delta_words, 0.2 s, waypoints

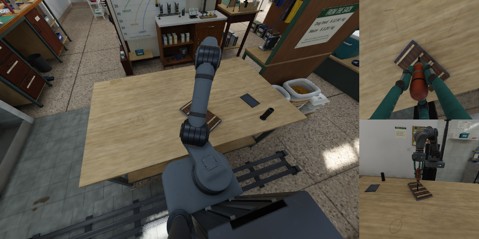R 150 607 666, 0 100 0, 78 0 62, 33. Base. Camera 805, 0 83 56, 100 0 0

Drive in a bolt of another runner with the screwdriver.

R right 3 down 4 away 1 cw 1 close 33 B500500500
